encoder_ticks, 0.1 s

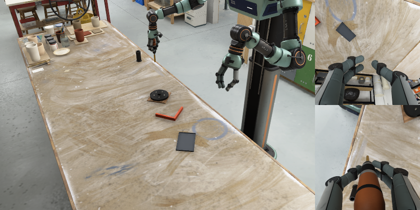R joints 0 52 73 53 -79 -38, 397 -584 210, 1 0 -100, 91 41 1, 22, tips 0 -20 146, 12 18 146, -12 19 147. L joints 11 31 120 26 -107 -67, 501 359 406, 36 10 -93, -18 98 4, 17, tips 0 18 146, 12 -16 146, -12 -16 146. Torso joints 932. Base. Camera 1248 1256 1108, -34 -75 -57, -89 45 -6
2048,2635,2880,2650,1147,1619,22,0,-20,146,12,18,146,-12,19,147,2178,2400,3411,2343,827,1282,17,0,18,146,12,-16,146,-12,-16,146,932,0,0,2048

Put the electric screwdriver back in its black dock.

2047,2636,2882,2652,1147,1620,7,0,6,134,12,0,138,-12,-3,137,2178,2400,3411,2343,827,1282,17,0,18,146,12,-15,146,-12,-16,146,932,0,-1,2048
